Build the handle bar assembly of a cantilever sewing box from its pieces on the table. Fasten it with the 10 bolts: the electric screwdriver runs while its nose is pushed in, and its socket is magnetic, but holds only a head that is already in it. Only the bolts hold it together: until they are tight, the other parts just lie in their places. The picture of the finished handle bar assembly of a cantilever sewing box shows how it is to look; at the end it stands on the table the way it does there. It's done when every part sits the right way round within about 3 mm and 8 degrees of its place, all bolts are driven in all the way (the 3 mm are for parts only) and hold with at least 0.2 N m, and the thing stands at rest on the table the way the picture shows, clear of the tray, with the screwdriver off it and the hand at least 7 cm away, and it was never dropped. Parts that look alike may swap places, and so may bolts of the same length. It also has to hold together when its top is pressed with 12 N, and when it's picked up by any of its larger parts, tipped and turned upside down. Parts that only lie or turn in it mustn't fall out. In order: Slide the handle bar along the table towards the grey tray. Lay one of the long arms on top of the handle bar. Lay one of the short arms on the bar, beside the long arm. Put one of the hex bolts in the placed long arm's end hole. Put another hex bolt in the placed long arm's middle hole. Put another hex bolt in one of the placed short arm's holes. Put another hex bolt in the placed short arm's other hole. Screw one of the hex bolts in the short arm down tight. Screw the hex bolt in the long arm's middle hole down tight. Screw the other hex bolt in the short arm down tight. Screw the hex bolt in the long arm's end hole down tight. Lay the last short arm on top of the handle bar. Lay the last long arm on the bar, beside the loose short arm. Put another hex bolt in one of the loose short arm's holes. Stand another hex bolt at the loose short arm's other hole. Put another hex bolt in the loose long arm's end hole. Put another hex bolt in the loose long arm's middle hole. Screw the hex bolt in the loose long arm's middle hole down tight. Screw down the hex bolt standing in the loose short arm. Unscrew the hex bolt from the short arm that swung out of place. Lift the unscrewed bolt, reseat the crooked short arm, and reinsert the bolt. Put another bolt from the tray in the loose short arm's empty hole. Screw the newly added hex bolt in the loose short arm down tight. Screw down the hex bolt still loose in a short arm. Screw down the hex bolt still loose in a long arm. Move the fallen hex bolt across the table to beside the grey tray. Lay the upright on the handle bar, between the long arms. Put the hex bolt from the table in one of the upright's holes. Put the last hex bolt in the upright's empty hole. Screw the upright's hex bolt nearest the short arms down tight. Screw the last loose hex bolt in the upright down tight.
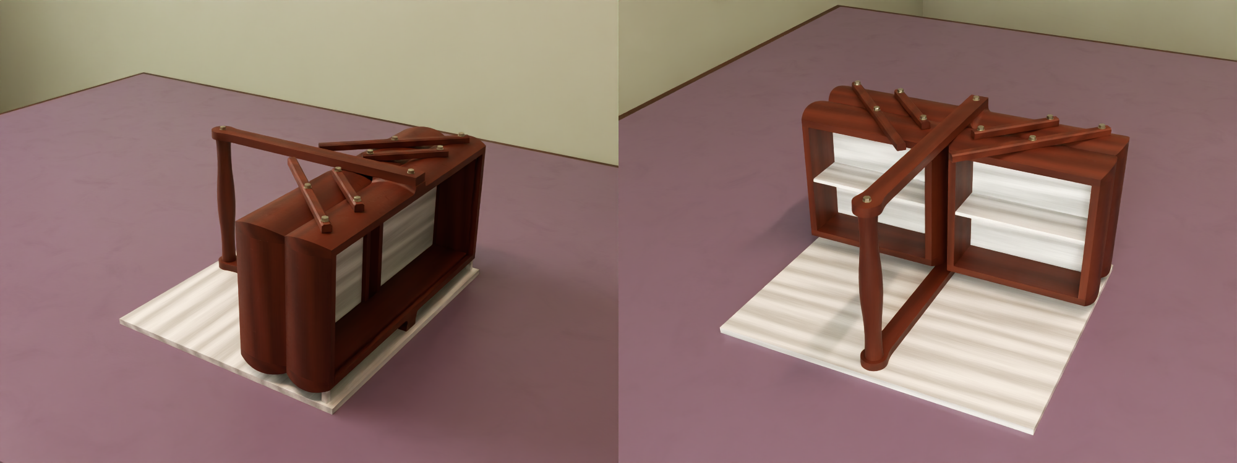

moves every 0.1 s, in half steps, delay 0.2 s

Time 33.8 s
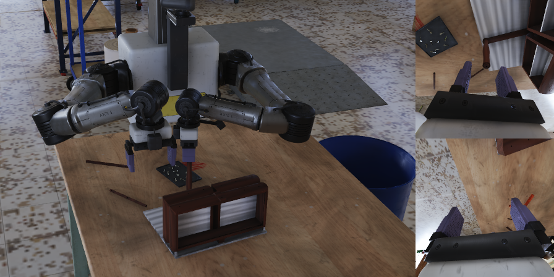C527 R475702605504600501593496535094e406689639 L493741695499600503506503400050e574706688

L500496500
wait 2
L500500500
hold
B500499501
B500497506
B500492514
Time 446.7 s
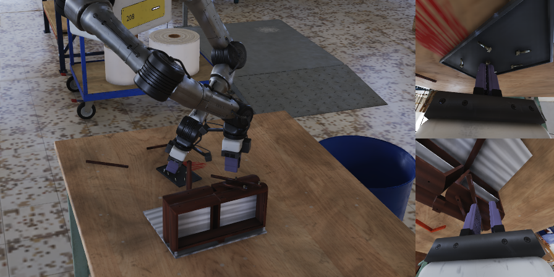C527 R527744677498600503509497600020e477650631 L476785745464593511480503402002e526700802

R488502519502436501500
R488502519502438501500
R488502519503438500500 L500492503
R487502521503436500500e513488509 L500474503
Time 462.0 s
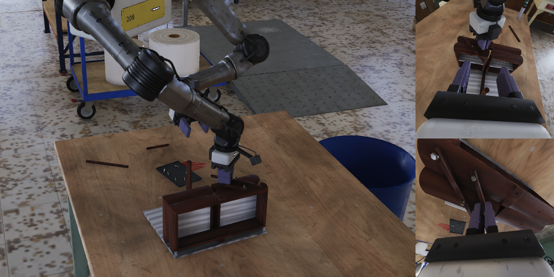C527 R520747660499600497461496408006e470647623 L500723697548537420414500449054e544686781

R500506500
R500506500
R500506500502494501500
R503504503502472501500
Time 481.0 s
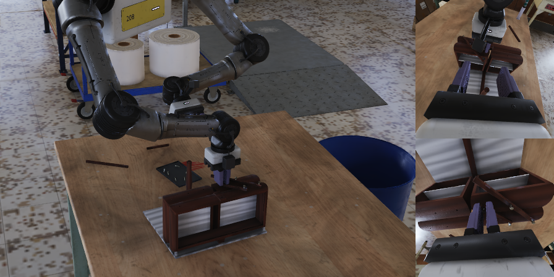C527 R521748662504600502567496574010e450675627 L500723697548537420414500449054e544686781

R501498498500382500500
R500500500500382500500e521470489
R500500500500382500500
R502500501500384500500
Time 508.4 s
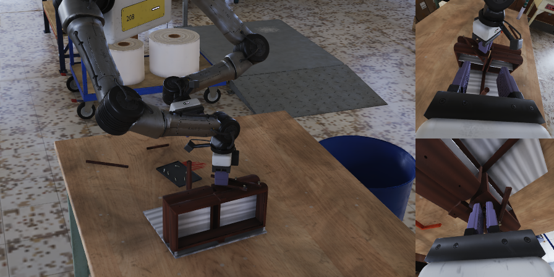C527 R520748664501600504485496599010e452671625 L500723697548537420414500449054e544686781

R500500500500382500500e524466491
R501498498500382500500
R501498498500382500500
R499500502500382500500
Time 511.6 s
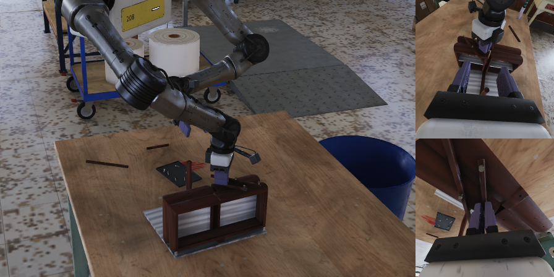C527 R517748661497600497459496409006e465654622 L500723697547537420414500449054e544686781

R502504501500618497500
R502504501498620499500e482526503
R502504501500620500500
R502502501501620498500
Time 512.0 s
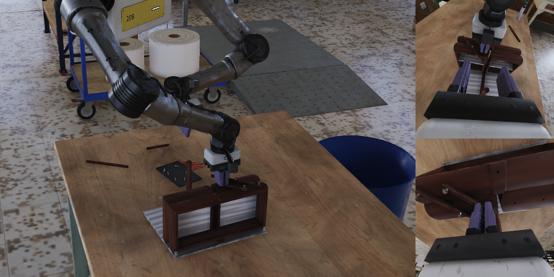C527 R517748662496600499403496475006e461659623 L500723697547537420414500449054e544686781

R502502501501618498500
R502502501500618500500e483528507
R502502501500620500500
R502502501500620500500
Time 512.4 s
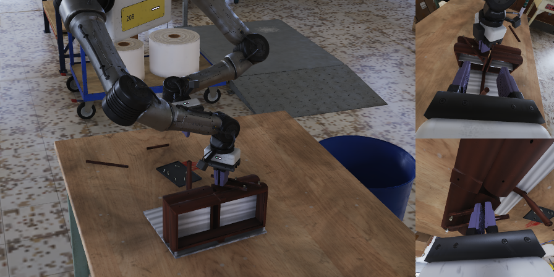C527 R518748664497600503420496559006e456666623 L500723697547537420414500449054e544686781

R502502501501618498500
R502502501501618498500e481528513
R502502501500620500500
R500502500500618500500
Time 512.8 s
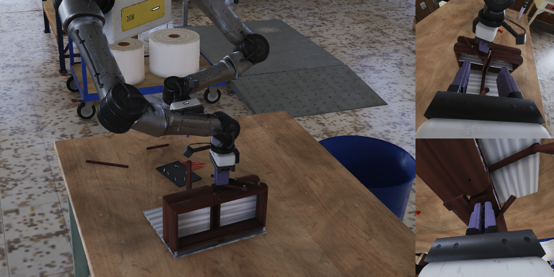C527 R520748664501600504496496600006e452672626 L500723697548537420414500449054e544686781

R500502500498618499500e481530515
R500502500498620499500
R500502500500620500500
R500502500500618500500e481532521
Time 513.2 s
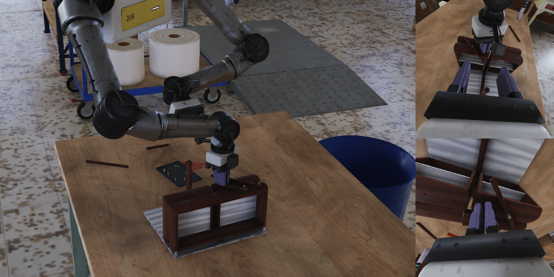C527 R521748662503600502576496565006e448679629 L500723697548537420414500449054e544686781

R500502500500618500500
R500502500498620499500
R500502500498620499500e482532527
R500502500500618500500
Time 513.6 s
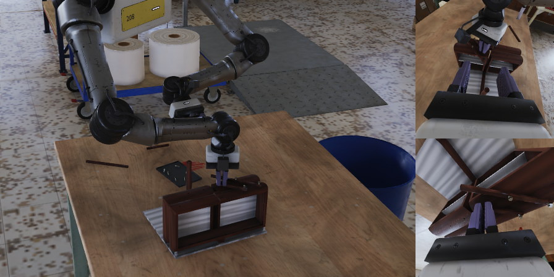C527 R521749661504600499598496482006e443686635 L500723697547537420414500449054e544686781

R502502501500616500515e482540545
R500502500500548500504e488528532
R500500500500452500500
R500500500498394499500
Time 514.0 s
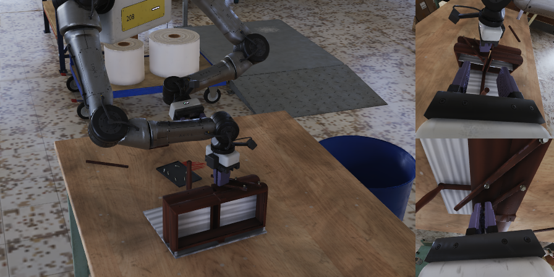C527 R519749660502600497569497428013e440693642 L500723697548537420414500449054e544686781

R501498498498380499500
R500500500500380500500e518464465
R500500500502382501500
R501498498502382501500
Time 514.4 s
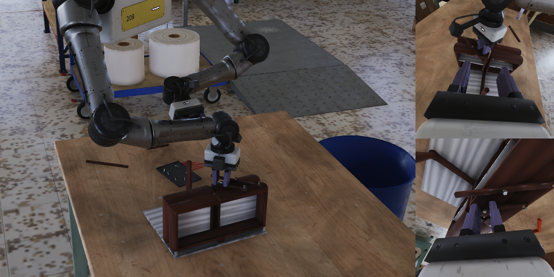C527 R521749661504600499600496508021e443687635 L500723698548537420414500449054e544686781

R500498500500382500500e518464473
R500500500500380500500
R498500499500380500500
R500500500502380501500
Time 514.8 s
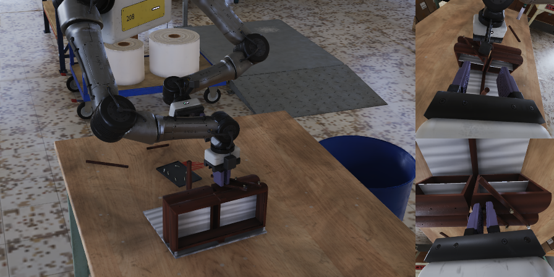C527 R521749662503600502565496576010e447679630 L500723697548537420414500449054e544686781

R500500503502382501500e522466482
R502500501500382500500
R500498500500380500500
R500500500500380500500
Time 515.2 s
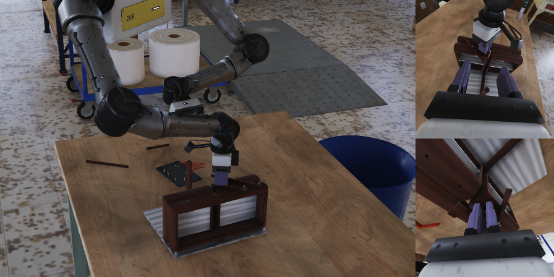C527 R520749664500600504471496596010e451672626 L500723697548537420414500449054e544686781

R500500500500382500500
R500500500500382500500e522466490
R500498500500380500500
R501498498500380500500
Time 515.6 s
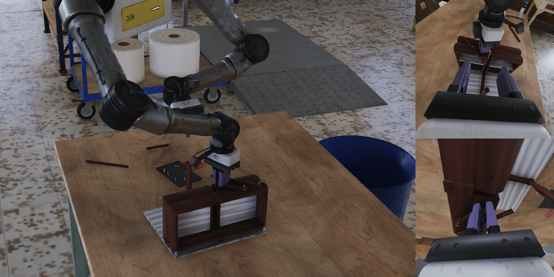C527 R518749664497600503412496547010e455666624 L500723697548537420414500449054e544686781

R500500500500380500500
R500500500500382500500
R500500500500382500500e524470497
R500500500500382500500
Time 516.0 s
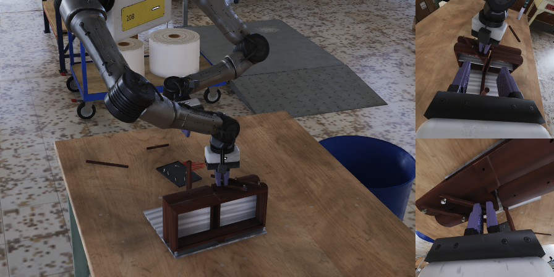C527 R517749662497600499413497450010e459660623 L500723697548537420414500449054e544686781

R500498500500380500500
R502498501500380500500
R502500501500380500490
R501500498500382500500e523472504
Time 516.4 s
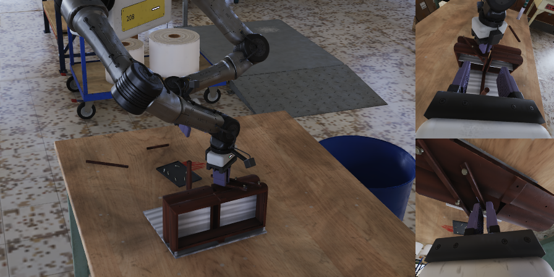C527 R518748661499600497474497403010e464655622 L500723697548537420414500449054e544686781

R500500500500384500500
R500500500500416500500
R499500502500464500500
hold
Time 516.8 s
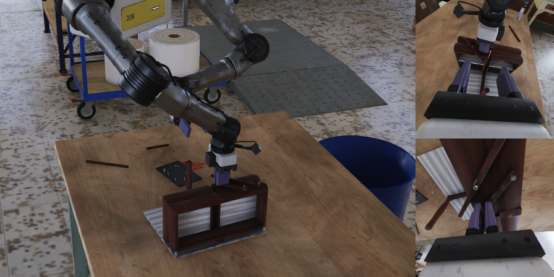C527 R519748660502600497550496414006e468650623 L500723697548537420414500449054e544686781

R500500500500500500500
hold
hold
hold
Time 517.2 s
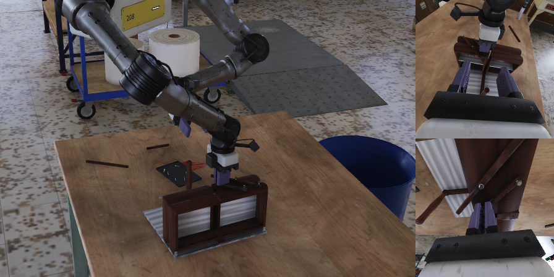C527 R519748660502600497553496415006e468650623 L500723697548537420414500449054e544686781

hold
hold
hold
hold
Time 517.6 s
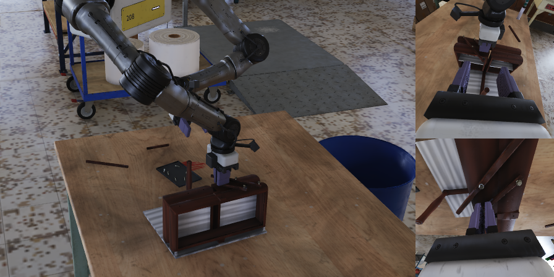C527 R519748660502600497553496415006e468650623 L500723697548537420414500449054e544686781

R500502500500514500500
R500502500500560500500
R499502502500600500500
R499504502500616500500e481522497
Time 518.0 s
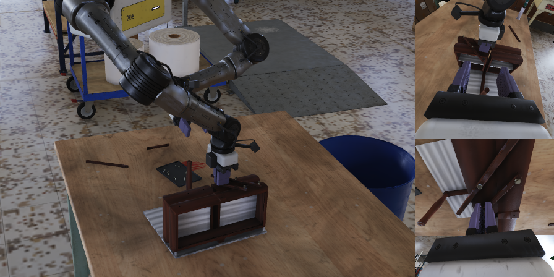C527 R519748660501600496536496407006e467651623 L500723697548537420414500449054e544686781

R499504502500620500500
R499504502500620500500
R499504502500620500500
R499504502502620501500e480526501
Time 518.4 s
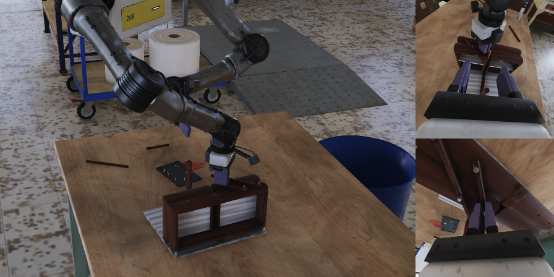C527 R517748661498600497442496419006e463656623 L500723697547537420414500449054e544686781

R499504502503622500500
R497504503500620500500
R500504503500620500500
R500504503500620500500e482526505
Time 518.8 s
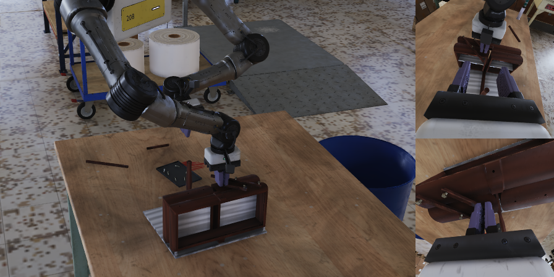C527 R517749662496600500400496495006e458662623 L500723697547537420414500449054e544686781

R500502503501620498500
R500504503501620498500
R502504504501620498500
R503504503501620498500e484528512
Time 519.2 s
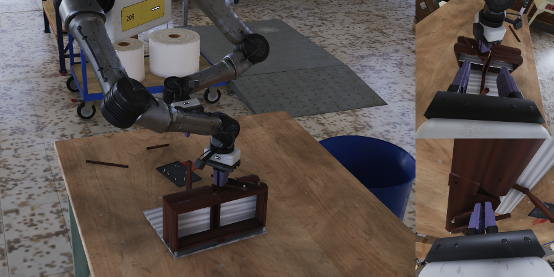C527 R518749664498600503434497575006e454668624 L500723697547537420414500449054e544686781

R502504501501620498500
R503504500501620498500
R503504500501620498500
R503504500500620500500e483532517
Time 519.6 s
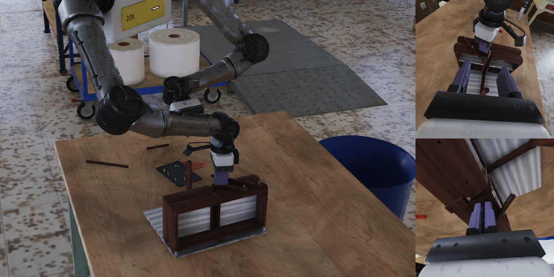C527 R520749663501600504505496600006e450674627 L500723697548537420414500449054e544686781

R503504500500620500500
R503504500498620499500
R503504500498622499500e482532524
R503502500500620497500
